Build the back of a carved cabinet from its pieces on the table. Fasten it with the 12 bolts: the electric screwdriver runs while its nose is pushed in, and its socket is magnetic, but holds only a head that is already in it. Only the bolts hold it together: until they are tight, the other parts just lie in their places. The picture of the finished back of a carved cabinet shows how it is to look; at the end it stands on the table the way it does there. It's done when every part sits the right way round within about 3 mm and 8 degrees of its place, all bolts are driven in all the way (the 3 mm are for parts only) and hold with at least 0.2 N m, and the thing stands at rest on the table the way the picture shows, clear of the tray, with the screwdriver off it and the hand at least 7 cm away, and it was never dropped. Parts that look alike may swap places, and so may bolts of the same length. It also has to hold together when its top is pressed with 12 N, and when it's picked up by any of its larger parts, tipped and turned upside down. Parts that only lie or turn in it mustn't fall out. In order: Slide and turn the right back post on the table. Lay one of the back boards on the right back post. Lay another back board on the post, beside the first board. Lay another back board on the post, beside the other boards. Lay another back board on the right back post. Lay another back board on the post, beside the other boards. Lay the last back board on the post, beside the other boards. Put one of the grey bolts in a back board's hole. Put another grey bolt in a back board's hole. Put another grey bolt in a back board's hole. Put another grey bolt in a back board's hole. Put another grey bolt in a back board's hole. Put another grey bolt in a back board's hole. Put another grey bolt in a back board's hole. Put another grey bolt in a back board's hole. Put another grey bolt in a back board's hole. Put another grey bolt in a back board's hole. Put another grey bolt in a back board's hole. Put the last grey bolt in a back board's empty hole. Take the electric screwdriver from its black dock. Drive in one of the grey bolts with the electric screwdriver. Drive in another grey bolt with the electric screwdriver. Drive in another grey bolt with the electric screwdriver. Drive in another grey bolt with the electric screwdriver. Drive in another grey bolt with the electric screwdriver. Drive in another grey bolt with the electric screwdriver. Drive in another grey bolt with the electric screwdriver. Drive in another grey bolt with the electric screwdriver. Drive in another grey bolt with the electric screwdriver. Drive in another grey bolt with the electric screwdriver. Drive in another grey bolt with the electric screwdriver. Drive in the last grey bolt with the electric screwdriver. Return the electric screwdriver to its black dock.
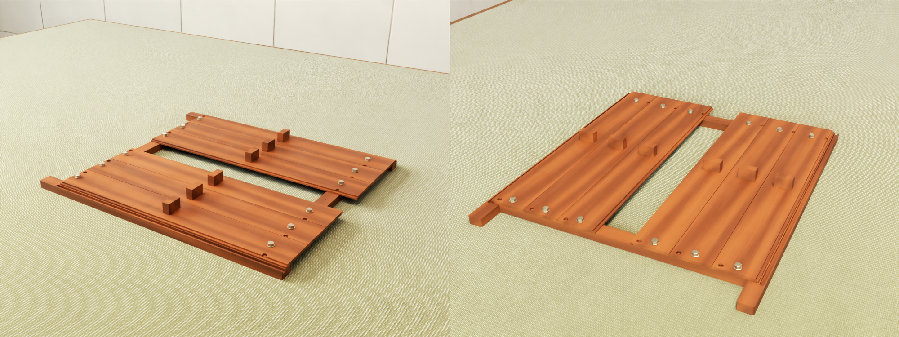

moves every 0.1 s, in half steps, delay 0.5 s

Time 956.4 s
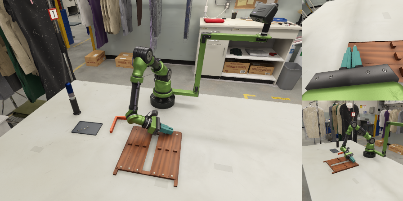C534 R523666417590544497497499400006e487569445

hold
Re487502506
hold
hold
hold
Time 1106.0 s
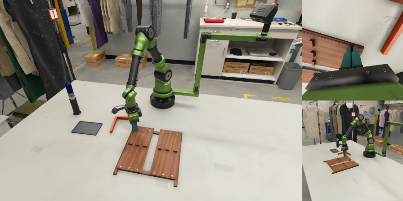C534 R472669427505600502473500596006e490551470

hold
hold
hold
Re484502509
hold
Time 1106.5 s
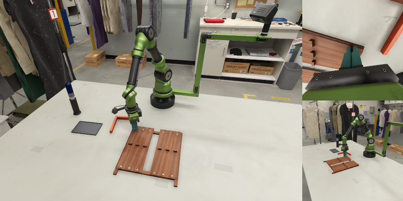C534 R472669427505600502473500596006e490551470

hold
hold
hold
R500500500498500499518
hold
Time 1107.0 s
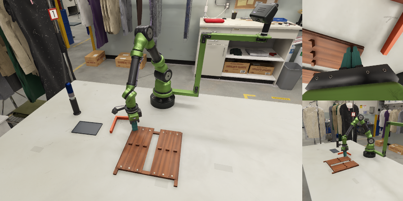C534 R472669427505600502473500596006e488551471

hold
hold
hold
hold
hold
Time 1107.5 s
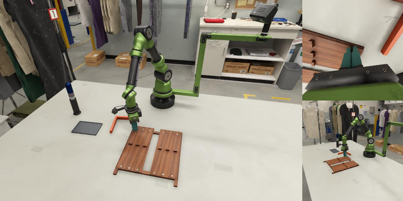C534 R472669427505600501473500596006e487551471

hold
hold
hold
hold
hold
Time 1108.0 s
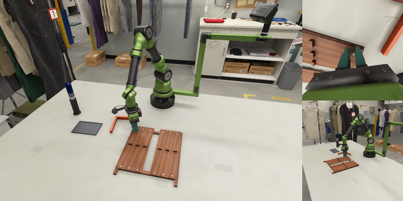C534 R472669427505600501473501596024e487551471

hold
hold
hold
hold
hold
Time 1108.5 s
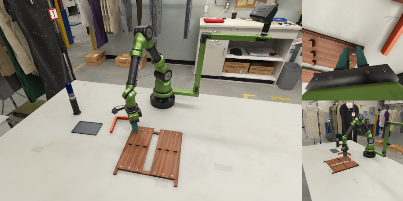C534 R472669427505600501473501596024e487551471

hold
hold
hold
hold
hold
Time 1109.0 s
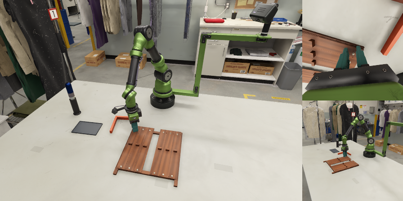C534 R472669427505600501473501596024e487551471

hold
hold
hold
hold
hold
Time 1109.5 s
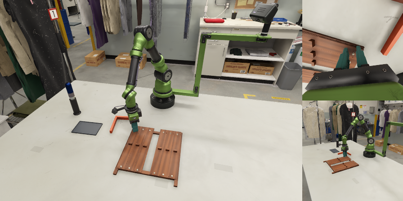C534 R472669427505600501473501596024e487551471

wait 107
R500488500
R502470501
R500442500
R498420499
R486406497500510500500
R472404495501524498500
R453406494501540498500
R437414497501552498503
R425422502500562500500
R416430503500568500512
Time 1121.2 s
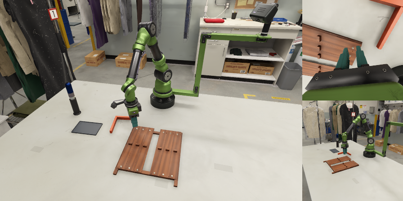C534 R472658427505600501473501596024e493547478

R411440505500572500500
R409450511500574500515
R407456519500574500500
R405460524500574500512
R402466532497574501500
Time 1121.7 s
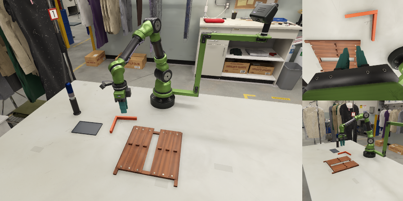C534 R459634426505600498511501599024e498544484

R400470538497574501505
R403472543499574502500
R405474548499574502500
R408480553499574502500
R410486560499572502500
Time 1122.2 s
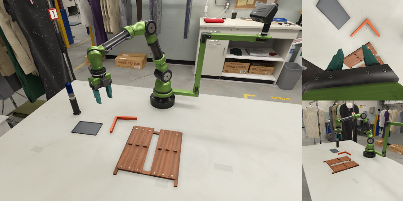C534 R435620430504600495571501571061e491547482

R412490565501570503500
R415494568499570502500
R419496569499568502500
R422496573499564502500
R432496568502556501500e448544499
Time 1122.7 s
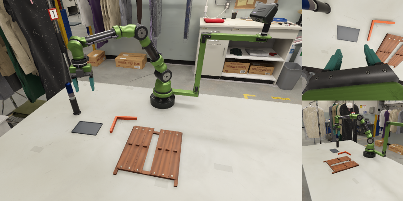C534 R409613442498600492600503509066e480552480

R446500560502548501500
R460502543499536502500e467534497
R472502533499524502500
R484500516499512502500
R493500508500506500500
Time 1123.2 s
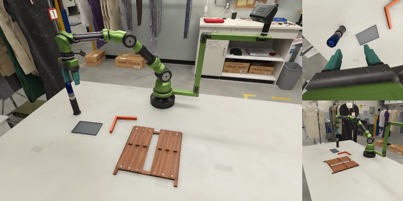C534 R387611460493600495586503448066e466561480

hold
hold
hold
hold
hold
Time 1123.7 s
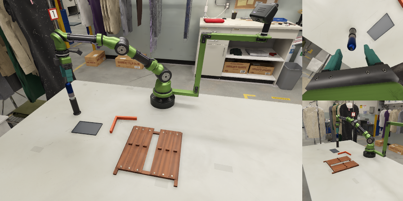C534 R378611471491600497566504425066e458569481

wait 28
R502508501502500501500
R502516501
R502518501
R502520501
R500530500
R501544498501500496500
R500556500503500492500
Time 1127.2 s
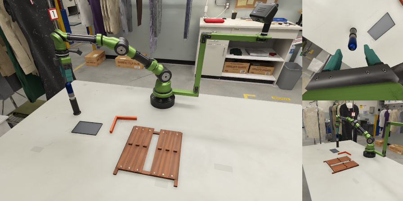C534 R377612471491600498566504425066e458569480

R497562501503500492500
R497560501500500494500
R498556499500500494500
R497544501
R496530501501500496500
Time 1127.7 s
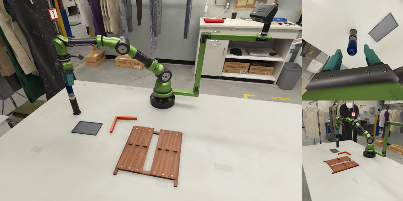C534 R378619471492600499566504425066e459569479

R498516499
hold
hold
R500500500500500500460
R500500500500500500460
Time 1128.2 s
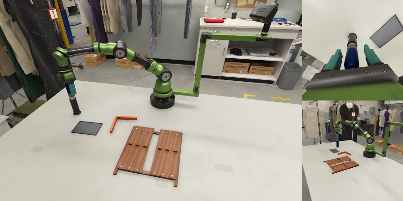C534 R377634471498600500566501425066e455574478

R500500500500500500460
hold
R500500500500500500460
R500500500500500500460
R501500498500500500490
R503500499500500500490
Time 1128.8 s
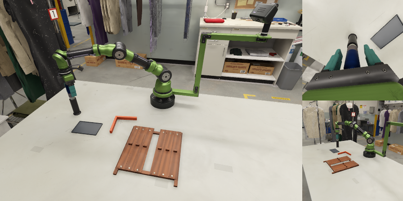C534 R377636471499600500566501425065e454575478

R503500499500500500490
hold
hold
hold
hold
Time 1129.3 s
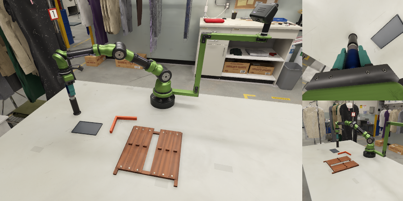C534 R377636471499600501566501425035e454575478

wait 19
R503494499
R503480499498500499500
R503460499
R502442501499500504500
R504434501500500506500
R506432500498500506500
R506434500498500506500
R509436503499500508500
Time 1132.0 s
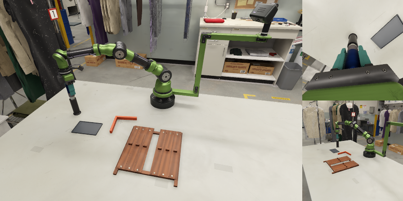C534 R377635471499600500566501425035e455574478

R512438502499500508500
R512440502499500508500
R518450491498504506500
R530470468499508502500
R545488444501514498500
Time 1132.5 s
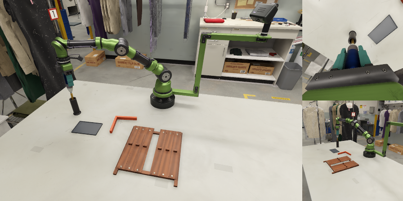C534 R378619471495600499566503425035e458570480

R561496428501518498500
R571498423501522498500
R577498423499524496500
R582498427499524496500
R585498432499524497500
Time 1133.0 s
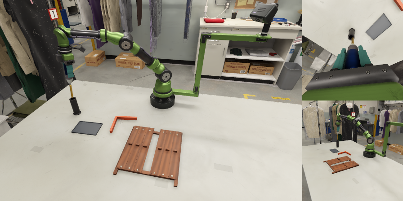C534 R383606469489599498564506423035e465563479

R585498436499524497500
R589498440499526496500
R592496441499526496500
R597498447499526496500
R598498454499528496500
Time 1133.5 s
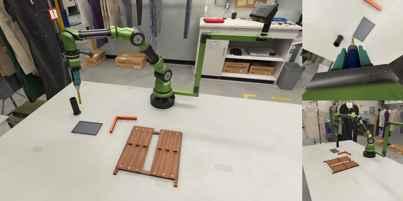C534 R402606449491600501547505412035e480554473

R600498460499530497500
R602502467499530497500
R605506473498530495500
R605516479498530495500
R602530486499530497500
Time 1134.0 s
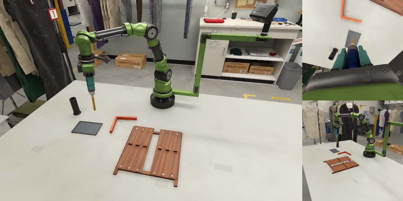C534 R426605433494600502526503403035e495548473

R595546495499528497500
R580564500499524497500
R564572503499520497500
R546570503499514497500
R527558501499508497500
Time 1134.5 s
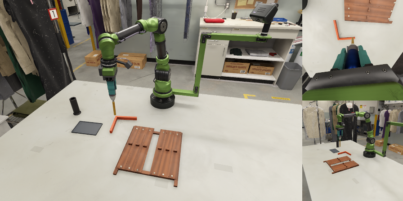C534 R453607425497600501499501400035e507544481

R513542500
R506526500500502500500
hold
hold
hold
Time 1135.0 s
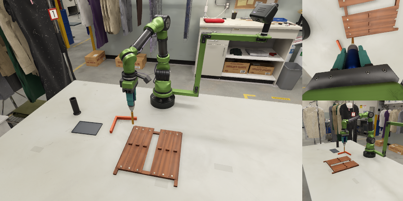C534 R473624424499600500479500402035e511542487

hold
hold
hold
hold
hold
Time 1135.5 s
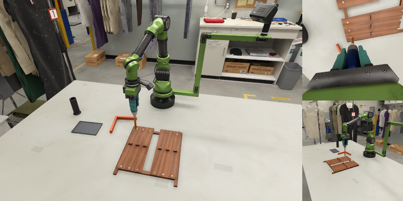C534 R475631424500600500477500403035e511542486

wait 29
R499500502
R502502507
R507504511
R507504511
R506506508
R502506505
R502506501
R502506501
R502506501
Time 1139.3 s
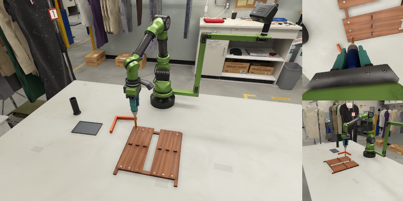C534 R476632426500600500477500403035e511542487

R501510503
R501512503
R501514503
R503514503
R501514503
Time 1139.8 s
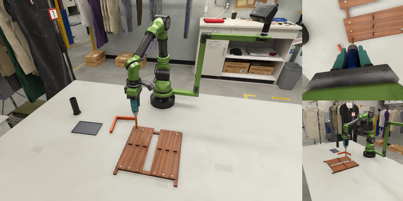C534 R476633427499600500477500403035e511542487

R501512503
R501514503
R503514503
R503516503
hold
